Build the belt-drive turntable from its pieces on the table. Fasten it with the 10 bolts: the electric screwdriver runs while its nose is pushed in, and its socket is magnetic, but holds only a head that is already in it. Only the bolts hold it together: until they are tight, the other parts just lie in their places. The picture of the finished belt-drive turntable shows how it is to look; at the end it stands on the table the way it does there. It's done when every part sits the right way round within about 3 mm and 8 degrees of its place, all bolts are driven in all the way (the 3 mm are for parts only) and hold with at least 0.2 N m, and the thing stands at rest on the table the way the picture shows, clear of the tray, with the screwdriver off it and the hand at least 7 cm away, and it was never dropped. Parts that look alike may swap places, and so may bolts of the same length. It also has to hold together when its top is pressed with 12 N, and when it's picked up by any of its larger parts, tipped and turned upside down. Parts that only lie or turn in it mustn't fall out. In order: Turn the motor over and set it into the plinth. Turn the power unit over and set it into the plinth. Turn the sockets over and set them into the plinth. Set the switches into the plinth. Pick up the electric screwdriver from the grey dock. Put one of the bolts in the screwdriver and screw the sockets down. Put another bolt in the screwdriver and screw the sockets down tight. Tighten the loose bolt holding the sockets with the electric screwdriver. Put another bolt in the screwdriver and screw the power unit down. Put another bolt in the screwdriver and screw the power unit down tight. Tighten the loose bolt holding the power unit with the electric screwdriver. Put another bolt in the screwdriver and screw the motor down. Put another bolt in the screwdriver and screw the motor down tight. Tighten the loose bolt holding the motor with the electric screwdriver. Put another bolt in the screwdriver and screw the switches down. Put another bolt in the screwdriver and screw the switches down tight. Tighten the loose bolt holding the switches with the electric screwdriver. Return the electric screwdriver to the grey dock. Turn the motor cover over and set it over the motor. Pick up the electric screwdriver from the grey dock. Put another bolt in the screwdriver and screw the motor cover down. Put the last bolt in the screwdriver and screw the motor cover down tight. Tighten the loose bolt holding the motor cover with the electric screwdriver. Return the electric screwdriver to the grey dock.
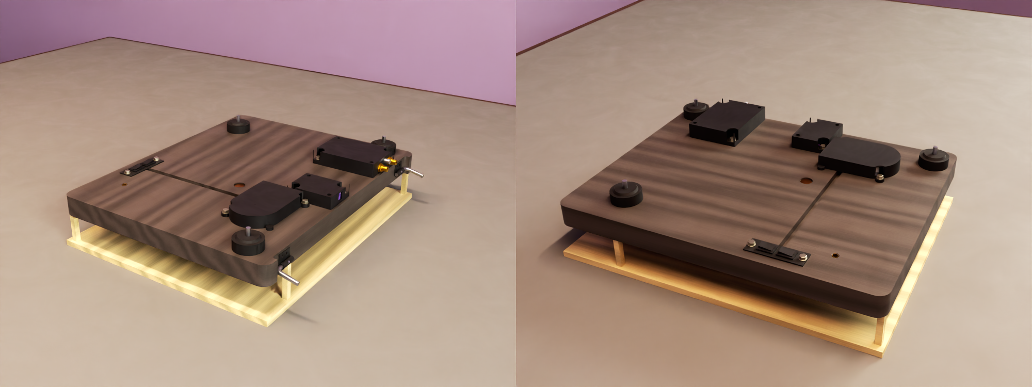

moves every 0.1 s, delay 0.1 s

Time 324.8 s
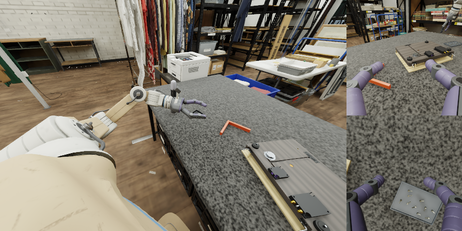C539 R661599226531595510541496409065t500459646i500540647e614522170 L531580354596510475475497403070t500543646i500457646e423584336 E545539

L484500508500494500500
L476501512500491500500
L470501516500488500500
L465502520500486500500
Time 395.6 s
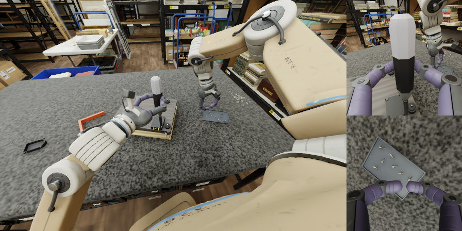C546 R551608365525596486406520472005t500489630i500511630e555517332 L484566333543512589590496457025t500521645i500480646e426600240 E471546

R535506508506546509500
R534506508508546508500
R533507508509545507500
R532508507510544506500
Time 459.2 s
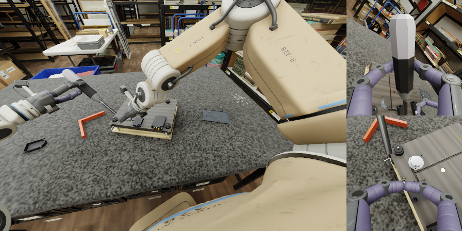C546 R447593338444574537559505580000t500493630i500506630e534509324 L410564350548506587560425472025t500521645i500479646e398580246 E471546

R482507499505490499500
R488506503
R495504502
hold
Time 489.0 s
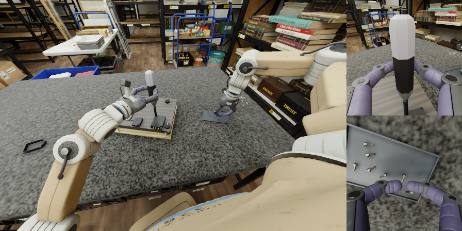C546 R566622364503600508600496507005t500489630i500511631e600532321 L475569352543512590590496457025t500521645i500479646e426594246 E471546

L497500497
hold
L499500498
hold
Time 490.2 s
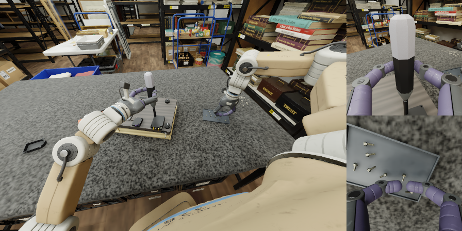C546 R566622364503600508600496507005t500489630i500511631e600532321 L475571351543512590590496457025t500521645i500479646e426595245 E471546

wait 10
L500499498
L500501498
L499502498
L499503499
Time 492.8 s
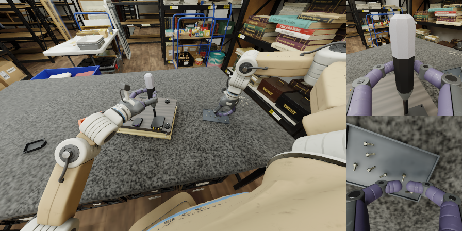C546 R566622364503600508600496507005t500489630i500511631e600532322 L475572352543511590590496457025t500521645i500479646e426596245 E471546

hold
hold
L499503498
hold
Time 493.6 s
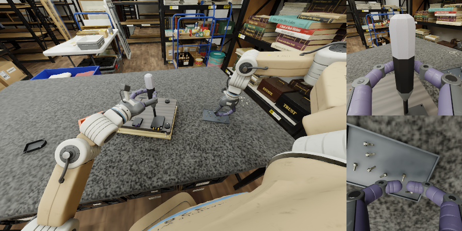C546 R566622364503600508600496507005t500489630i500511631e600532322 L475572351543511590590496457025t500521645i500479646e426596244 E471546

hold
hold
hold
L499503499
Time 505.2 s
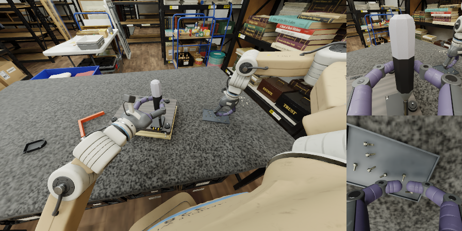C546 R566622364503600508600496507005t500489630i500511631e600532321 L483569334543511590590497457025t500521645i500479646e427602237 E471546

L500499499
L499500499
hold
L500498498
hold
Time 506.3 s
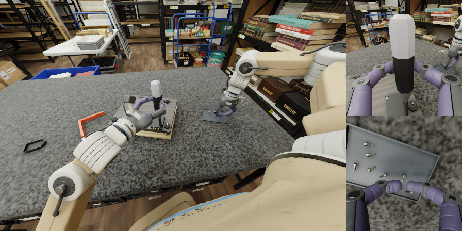C546 R566622364503600508600496507005t500489630i500511631e600532322 L483569334543511590590497457025t500521645i500479646e427602237 E471546

hold
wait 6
L500497498
L500496498
hold
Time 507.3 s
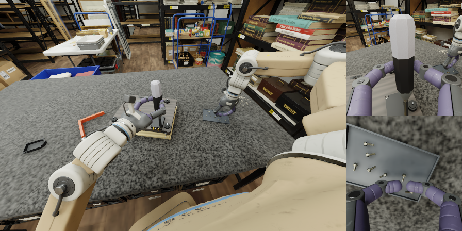C546 R566622364503600508600496507005t500489630i500511631e600532321 L483569334543511590590497457025t500521645i500479646e427602237 E471546

L499497499
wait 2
L500498498
L500499498
hold
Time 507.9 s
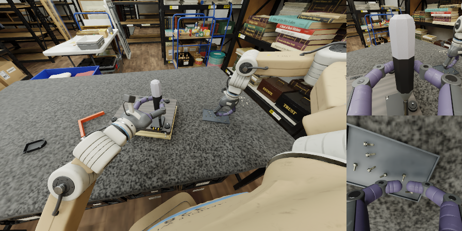C546 R566622364503600508600496507005t500489630i500511631e600532321 L483569334543511590590497457025t500521645i500479646e427602237 E471546

L499499499
L499500499
hold
L500499498
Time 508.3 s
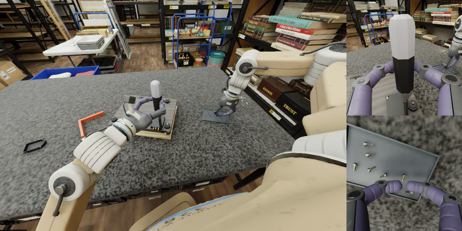C546 R566622364503600508600496507005t500489630i500511631e600532321 L483570334543511590590497457025t500521645i500479646e427602236 E471546

L500499498
L500499498
L500500498
hold
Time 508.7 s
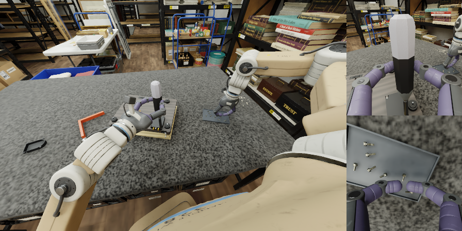C546 R566622364503600508600496507005t500489630i500511631e600532321 L483570334543511590590497457025t500521645i500479646e427602236 E471546

L500498499
hold
hold
L499498498
hold
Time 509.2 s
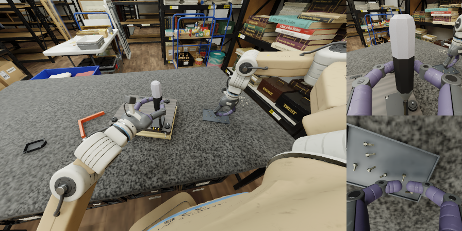C546 R566622364503600508600496507005t500489630i500511631e600532321 L483570334543511590590497457025t500521645i500479646e427602236 E471546

hold
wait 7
Li500544474
L500499499
L500501499
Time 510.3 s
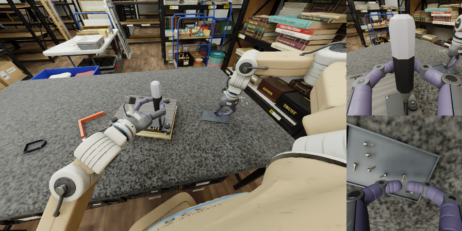C546 R566622364503600508600496507005t500489630i500511631e600532321 L483570334543511590590497457025t500521645i500479646e427602236 E471546

L500502498
L499502498
L499502499
L499503499
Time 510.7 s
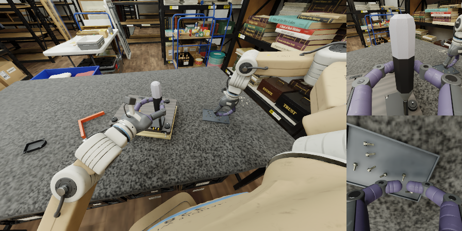C546 R566622364503600508600496507005t500489630i500511631e600532322 L483570334543511590590497457025t500521645i500479646e427603236 E471546

hold
hold
L500502499
L500500499
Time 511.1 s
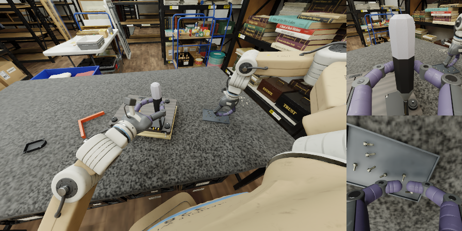C546 R566622364503600508600496507005t500489630i500511631e600532322 L483571334543511590590497457025t500521645i500479646e427603235 E471546

L500501498
L499502498
hold
L499502499
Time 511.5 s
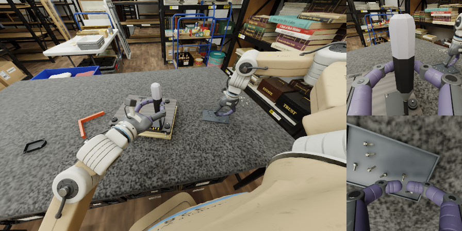C546 R566622364503600508600496507005t500489630i500511631e600532322 L483572334543511590590497457025t500521645i500479646e427603235 E471546

hold
L500501499
hold
L500501499
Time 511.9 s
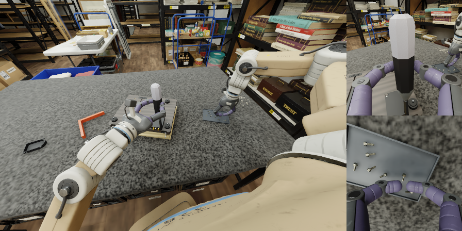C546 R566622364503600508600496507005t500489630i500511631e600532322 L483572334543511590590497457025t500521645i500479646e427603235 E471546

L500502499
hold
hold
hold
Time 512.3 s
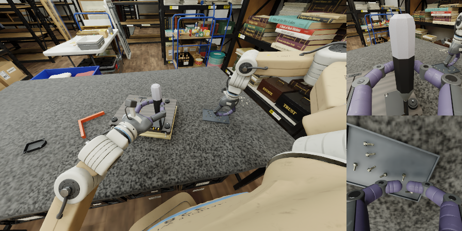C546 R566622365503600508600496507005t500489630i500511631e600532322 L483573334543511590590497458025t500522646i500480645e427604235 E471546

L500501498i500540479
Lt500467483i500538480
Li500542476
Lt500470485i500543475
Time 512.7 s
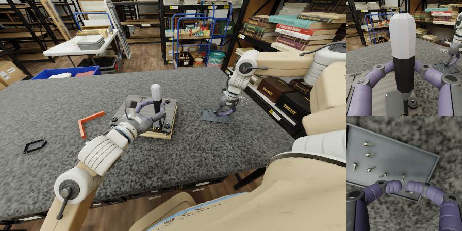C546 R566622365503600508600496507005t500489630i500511631e600532322 L483573334543511590590497458025t500521645i500479646e427604234 E471546

Li500544474
L500501499e505501499
hold
L500497499
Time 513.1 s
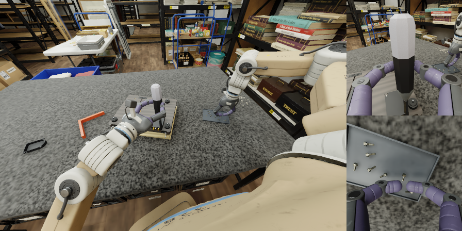C546 R566622365503600508600496507005t500489630i500511631e600532322 L483573334543511590590497457025t500521645i500479646e428604234 E471546

L499489499
L499482499
L500473498e497489517
L500479497
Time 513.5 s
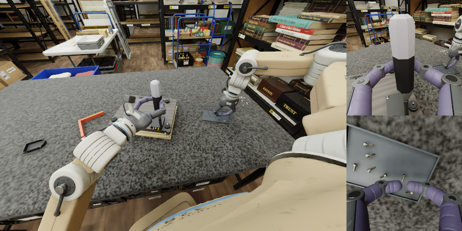C546 R566622364503600508600496507005t500489630i500511631e600532321 L483568334543511590590497457025t500521645i500479646e429603236 E471546

L499489498
hold
hold
L500498498
hold
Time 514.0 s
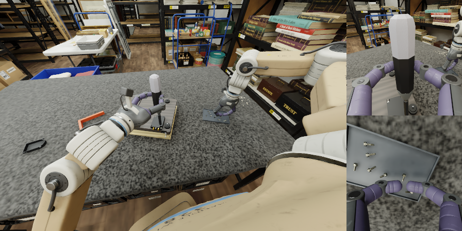C546 R566622364503600508600496507005t500489630i500511631e600532321 L483564334543511590590497457025t500521645i500479646e428600240 E471546

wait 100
R500501498
R500506497500498500500
R500509497500497500500 Lt500471486
R499509498
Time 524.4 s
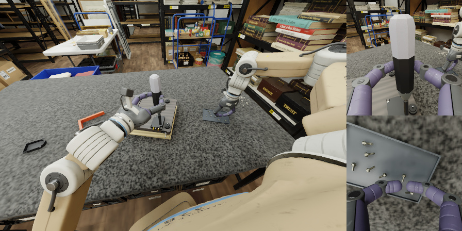C546 R566623364503600508600496509005t500489630i500511631e600533322 L483564334543511590590497457025t500521645i500479646e428600240 E471546

R499506499
R499501499
R500499498
hold
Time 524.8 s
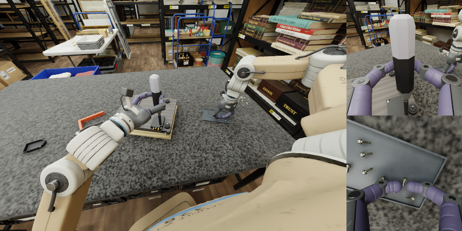C546 R566626364503600508599496510005t500489630i500511630e600534322 L483564334543511590590497457025t500521645i500479646e428600240 E471546

hold
hold
Rt500499501
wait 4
Rt500499501
hold
hold
hold
R500498499t500502501i500497500
Rt500504500i500495500
Rt500504500
R499497498t500504500i500496500
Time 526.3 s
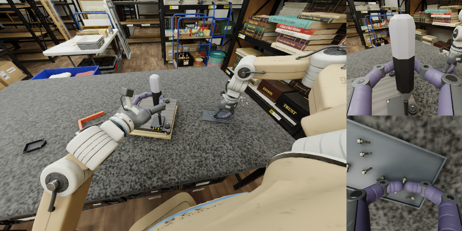C546 R566626364503600508599496510000t500492630i500508631e600534322 L483564334543511590590497457025t500521645i500479646e428600240 E471546

R499495498t500500499i500498499
R500498499t500501498i500496497
hold
Rt500503499i500496498 Li500544473
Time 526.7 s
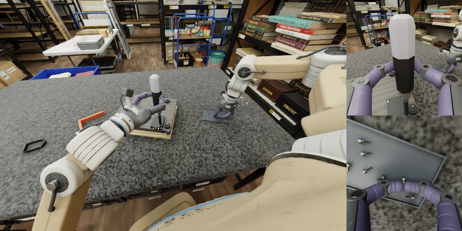C546 R566626364503600508599496510000t500492629i500506630e600534322 L483564334543511590590497457025t500521645i500479646e428600240 E471546

hold
hold
Rt500502499
Re501512500
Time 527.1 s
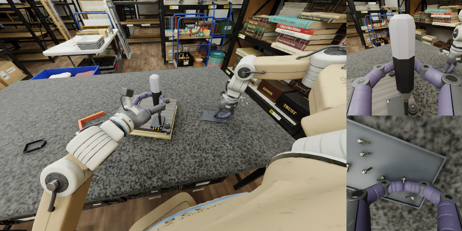C546 R566626364503600508599496510000t500493630i500506631e600534322 L483564334543511590590497457025t500521645i500479646e428600240 E471546

Le497498502
R500497498e500504501
R499493499
R501490498
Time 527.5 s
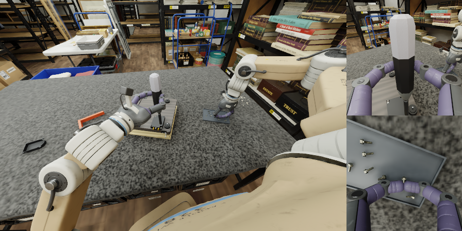C546 R566625364503600508599496510000t500492630i500506630e601535322 L483564333543511590590497457025t500521645i500479646e427599240 E471546

R499484500
R500486499
R500491498
R499497498
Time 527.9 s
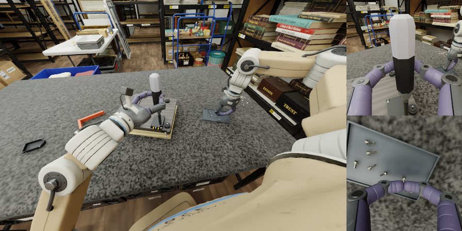C546 R566620364503600509599496510000t500492630i500506630e601534321 L483563334543511590590497457025t500521645i500479646e427599240 E471546

hold
hold
hold
hold
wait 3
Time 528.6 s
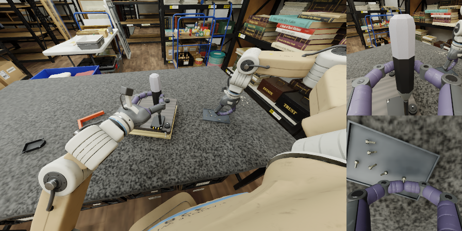C546 R566620364503600508599496510000t500492630i500506630e601534321 L483563334543511590590497457025t500521645i500479646e427599240 E471546

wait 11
R500496499 L500497498
R499492499 L500493498
R495488498501499500500 L499488499
R487486498503497500500e495490503 L496484500500500500500
R479486498504495500500 L490485502499499499500e498487510
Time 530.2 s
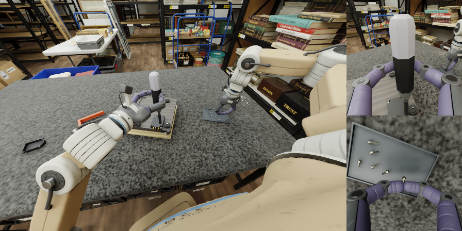C546 R565617364503600509599496510000t500492630i500506630e601533321 L483561334543511590590497457025t500521645i500479646e427598242 E471546

R473486498505493501500e490491506 L475491508497497497500
R470485499505492501500 L463497514495496496500e489490513
R468483499506492501500e486490507 L458497515494496496500
R470485498506493501500e486487506 L458500515494496496500
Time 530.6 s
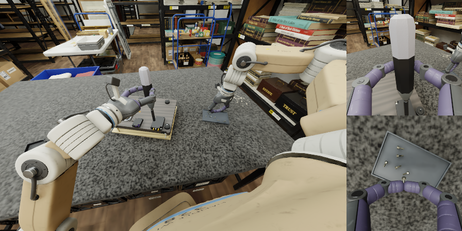C546 R554613364501599516598496520000t500492630i500506630e597531323 L473559338540514591592492461025t500521645i500479646e424595245 E471546

R470483499506493501500 L458497514495496495500
R471485499505492501500 L458500512494496494500
R471485499505492501500e484489505 L457499510494497492500
R471485498506492501500 L456498509495498490500
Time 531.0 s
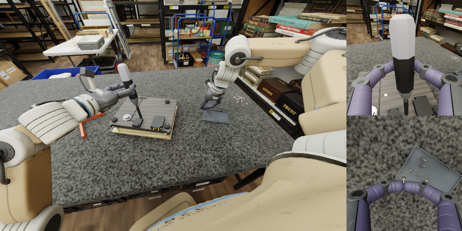C546 R542608365498597524596495529000t500492630i500506630e592526326 L457560344536519591593483466025t500521645i500479646e417590248 E471546

R470485497506492502500 L456498508495498488500
R470486496505492502500 L456499506495498487500
R470488496505493502500 L458500504496499487500
R469490494505493502500 L459500503497500486500
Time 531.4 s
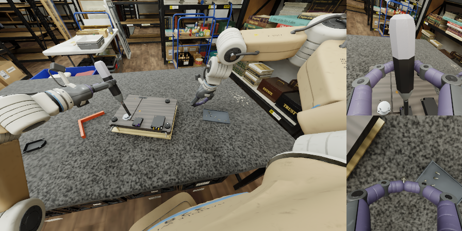C546 R528600364492594532591493542000t500492630i500506630e585520328 L436560349537521590588463472025t500521645i500479646e409585249 E471546

R470492492504492502500 L462500501497500484500
R470492492504492503500 L462500500498501482500
R470492492504493503500 L465500499499502483500
R470493491504493503500e480494503 L468500498500502484500
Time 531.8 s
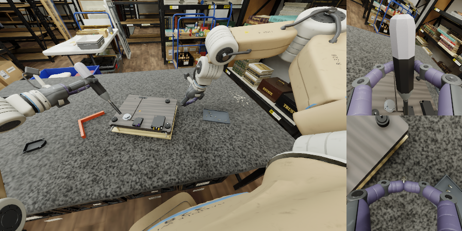C546 R514597362485592537586493551000t500492630i500506630e578518329 L419561351543515589576441473025t500521645i500479646e402581248 E471546

R469493491504492503500 L475501497500501486500
R470492491504492503500 L485504496499501489500
R469492491504493503500 L497506496
R469493490504493503500 L505505496
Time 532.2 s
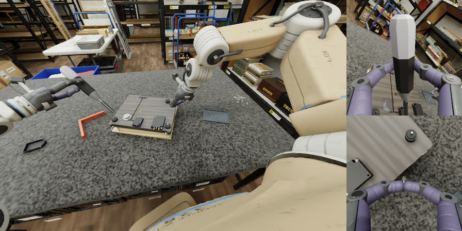C546 R500594359478589541580492560000t500492630i500506630e570516331 L409562351548506588561426472025t500521645i500479646e397579247 E471546

R469494490504492503500 L505501497
R469495489504492504500 L503499498
R468496487504492504500
R468497486503492504500
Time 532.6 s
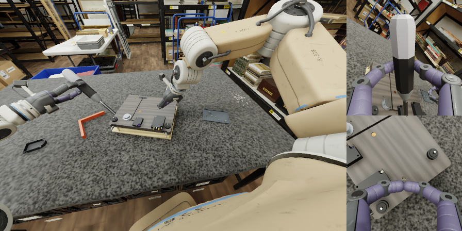C546 R486592355469585543573492568000t500492630i500506630e561515332 L410564350548506588561425472025t500521645i500479646e398581246 E471546

R469499484502492504500 L501497498501500499500
R469500483502491505500
R468500482503491505500
R467500481503491505500
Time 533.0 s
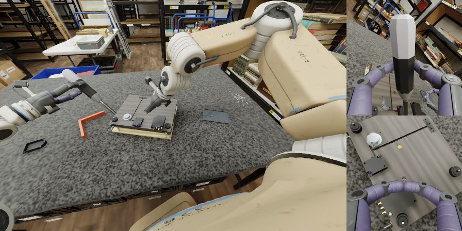C546 R472592349459581542564493577000t500492630i500506630e553517332 L410564350548505588560425472025t500521645i500479646e399581246 E471546

R467500481502491505500
R467501481502491505500
R465502480502491505500 L501498499
R465502482502491505500
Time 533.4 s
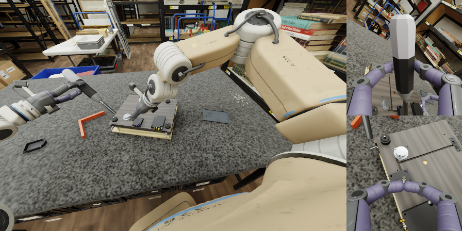C546 R456593341448577538553494584000t500493630i500506630e543520332 L410564350548505588560425472025t500521645i500479646e399581246 E471546

R467504486502493505500
R473506493502495504500
R482507500
R490505504
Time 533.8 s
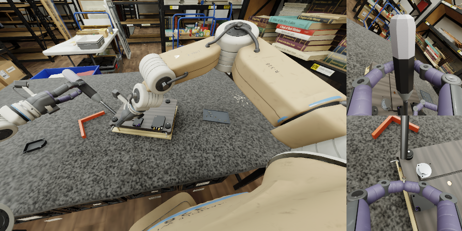C546 R441595335440572534545494589000t500493630i500506630e534525331 L410564350548505588560425472025t500521645i500479646e399581246 E471546

R496502503
R500500500
hold
hold
